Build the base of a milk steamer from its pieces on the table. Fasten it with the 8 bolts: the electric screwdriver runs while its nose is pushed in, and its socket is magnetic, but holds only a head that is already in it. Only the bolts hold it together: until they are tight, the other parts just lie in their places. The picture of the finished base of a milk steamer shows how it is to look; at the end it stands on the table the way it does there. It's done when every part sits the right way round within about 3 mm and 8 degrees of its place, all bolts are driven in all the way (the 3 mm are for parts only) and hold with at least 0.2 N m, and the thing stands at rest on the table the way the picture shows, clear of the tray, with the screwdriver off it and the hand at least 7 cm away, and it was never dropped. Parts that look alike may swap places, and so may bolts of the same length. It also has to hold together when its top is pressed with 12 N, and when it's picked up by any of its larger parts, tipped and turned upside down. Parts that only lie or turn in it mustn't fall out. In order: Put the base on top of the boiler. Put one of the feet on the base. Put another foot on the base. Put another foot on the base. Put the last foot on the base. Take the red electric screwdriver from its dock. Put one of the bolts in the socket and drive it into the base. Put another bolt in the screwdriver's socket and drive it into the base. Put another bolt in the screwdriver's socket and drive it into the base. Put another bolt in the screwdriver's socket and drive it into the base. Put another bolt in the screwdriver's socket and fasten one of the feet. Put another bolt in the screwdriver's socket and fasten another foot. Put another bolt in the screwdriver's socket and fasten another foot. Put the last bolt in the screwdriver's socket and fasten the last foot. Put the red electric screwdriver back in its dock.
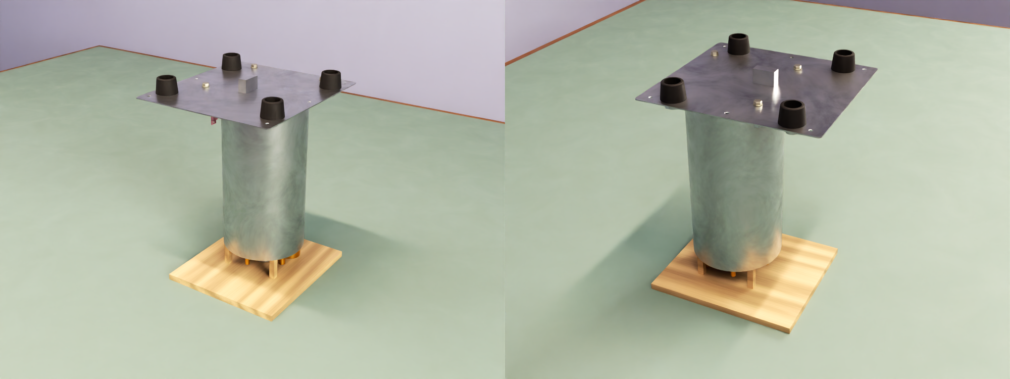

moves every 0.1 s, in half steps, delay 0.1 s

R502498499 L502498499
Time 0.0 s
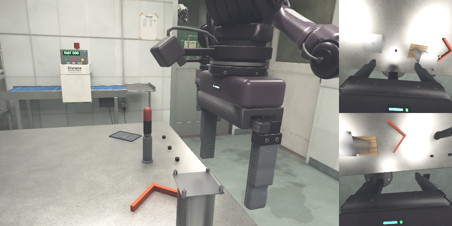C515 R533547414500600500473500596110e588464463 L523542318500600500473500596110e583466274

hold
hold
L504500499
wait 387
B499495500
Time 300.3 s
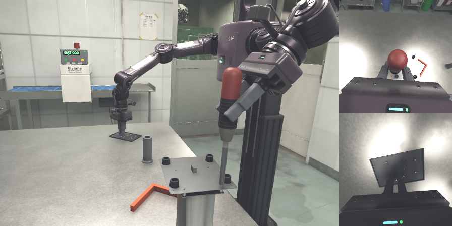C515 R442610542500600499585499447009e496504580 L529530352434574490484499599034e633477411

hold
L501506502
hold
hold
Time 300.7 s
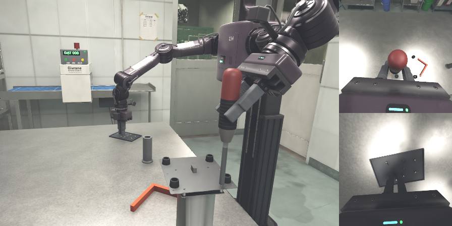C515 R442611542500600499585499447009e496504580 L529530352434574490484499599034e633477411

hold
L501506504
hold
hold
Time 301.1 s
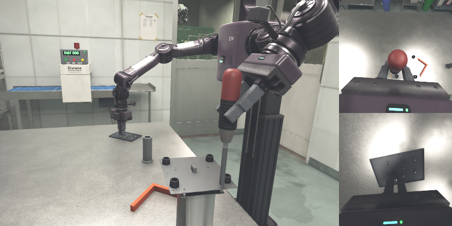C515 R442611542500600499585499447009e496504580 L529530352434574490484499599034e633477411

L501506502
hold
hold
L501506504
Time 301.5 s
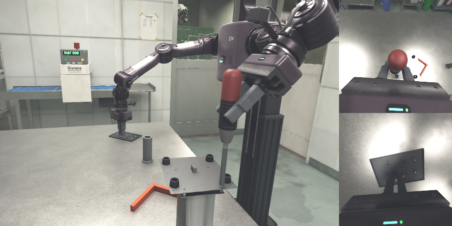C515 R442611542500600499585499447009e496504580 L529530352434574490484499599034e633477410

hold
hold
L501506502
hold
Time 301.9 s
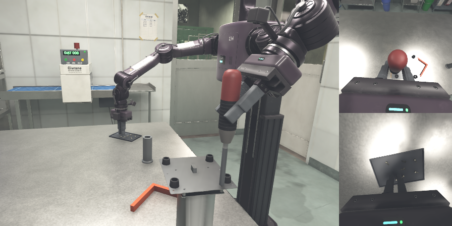C515 R442611542500600499585499447009e496504580 L529531352434574489484500599034e633477411

hold
L501506504
hold
hold
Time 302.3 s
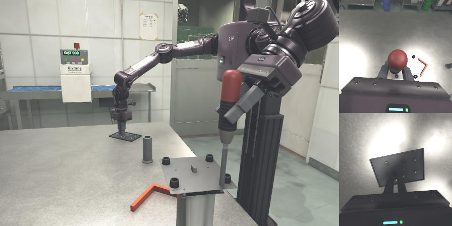C515 R442611542500600499585499447009e496504580 L529531352434574490484499599034e633477411

hold
L501506502
hold
hold
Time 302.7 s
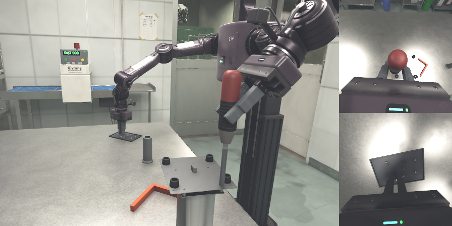C515 R442611542500600499585499447009e496504580 L529531352434574490484499599034e633477411

hold
L501506504
hold
hold
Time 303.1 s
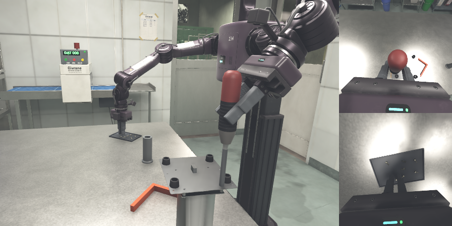C515 R442611542500600499585499447009e496504580 L529531352434574490484499599034e633477411

hold
hold
hold
hold
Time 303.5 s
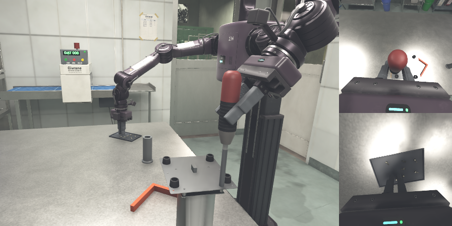C515 R442611542500600499585499447009e496504580 L529531352434574489483499599033e633477411

hold
hold
hold
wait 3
Le492496498
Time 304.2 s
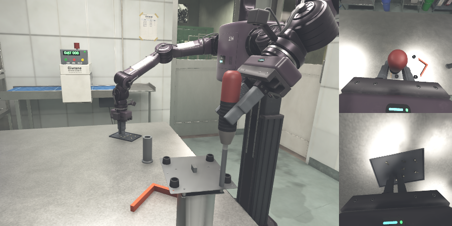C515 R442611542500600499585499447009e496504580 L529531352434574489484500599033e633477411

hold
hold
hold
hold
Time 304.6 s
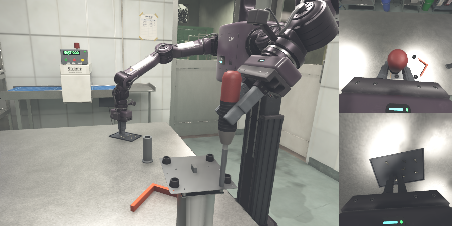C515 R442610542500600499585499447009e496504580 L529531352434574489484500599033e633476411

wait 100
R501500502
R503504503502500500500 L501502502
R503508503 L501498502
R503510503 L501496504
R501510502 L501494504
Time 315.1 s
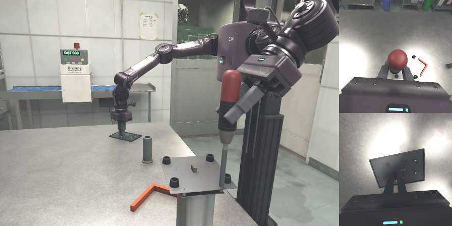C515 R442612542500600500585500447009e496505579 L529531352434574490484499599033e633476411

R503510503 L503490505
R503506503 L503486505
R503502505 L503482505
L503480505
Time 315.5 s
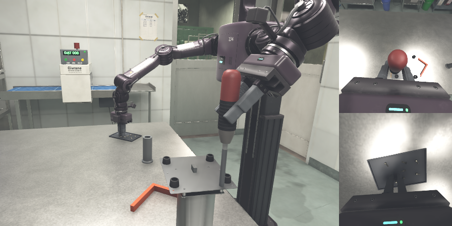C515 R442614542500600500585500447009e497506578 L529530352434574490484499599033e633475411

L503484503
L503484503
L501486502
R503502503 L501484504
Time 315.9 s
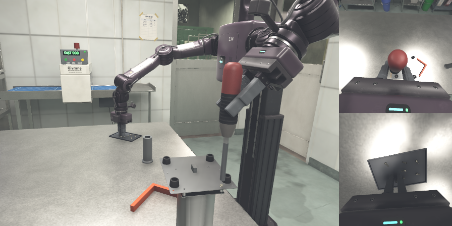C515 R442614542500600500585500447009e497506578 L529527352434574490484499599033e633475411

L501484504
R503502503500500500491 L503484505
L501488504
hold
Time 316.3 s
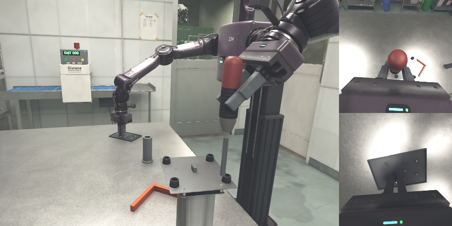C515 R442614542500600500585500447009e497506578 L529525352434574490484499599033e633475411

hold
hold
hold
hold
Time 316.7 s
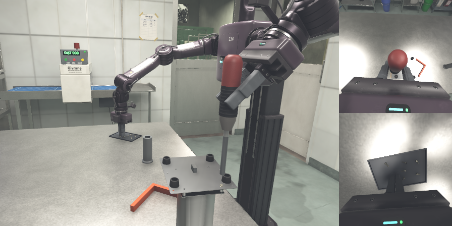C515 R442614542500600500585500447002e497506578 L529524352434574490484499599033e632475411

hold
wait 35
R503500503 L503496505
R503496503 L500494516498502500500
R505488503 L496490534498508500500
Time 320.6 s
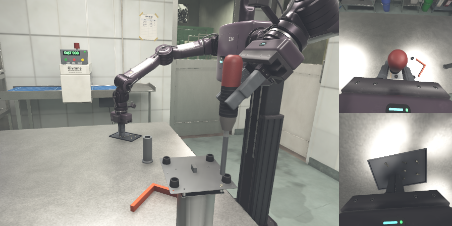C515 R442614542500600500585500447002e497506578 L529524352434574490484499599033e633475411

R512476495496498501500 L493484562500514500500
R520468484489494501500 L489480586500520500500
R538474464477486503500 L487478602500524502500
R557486444465480502500 L484478607500526502500
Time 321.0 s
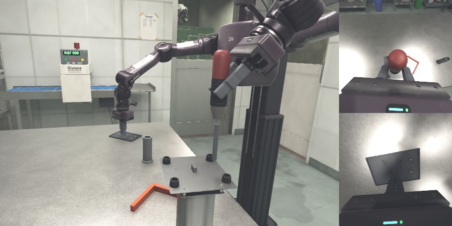C515 R445609539499600495587498450002e496503584 L526522367433574497496500600033e635473413

R567492428458476502500 L484486605500528500500
R572494419454474503500 L485496601500528500500
R572494417452474503500 L483510601502528500500
R574492417450472502500 L483522601502526500500
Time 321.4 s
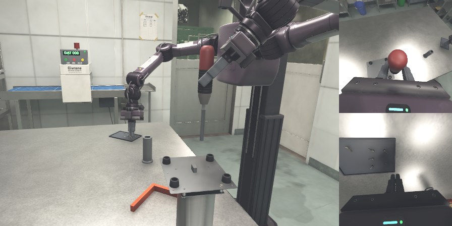C515 R460607523501593464594487470002e497503599 L522520389434574511516500599033e638473414

R576492418450472502500 L483530603500526500500
R578492418452472503500 L481534602500526502500
R580492419452472503500 L483538601500528500500
R579490421452474503500 L484536597500528500500
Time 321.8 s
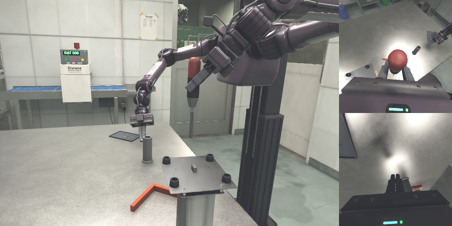C515 R476606505511575435598482496002e500510606 L518528411437574524536500593033e637475413

R579490421450474502500 L487536596500526500500
R579488423450472504500 L490538599500526502500
R578488427452472505500 L490538600500526502500
R577490428454474503500 L490540600500526500500
